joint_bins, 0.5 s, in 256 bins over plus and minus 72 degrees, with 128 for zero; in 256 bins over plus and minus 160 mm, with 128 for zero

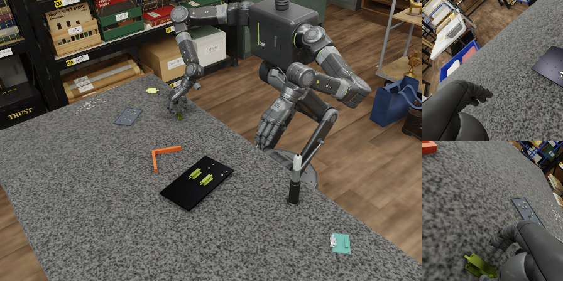R joints 90 45 -124 112 32 -65 111, 463 -225 34, 0 0 -100, 95 -31 0, 31, tips 15 24 124, 24 70 125, 7 70 125, -10 41 66, -22 39 60. L joints 60 67 -27 89 69 -85 9, 509 480 315, -1 0 -100, -100 0 1, 96, tips 15 12 123, 21 -106 124, 4 -106 125, -13 -107 122, -28 -104 102. Torso joints 296. Base. Camera 1289 1270 1155, -44 -65 -61, -80 59 -5

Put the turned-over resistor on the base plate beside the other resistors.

128 126 125 127 126 130 132 83 128 128 128 128 128 128 128 128 128 128 128 128 128 128 128 130 128 128 128 128 126 128 255 128 128 128 128 128 128 128 128 128 128 128 128 128 128 128 124 128 128 128
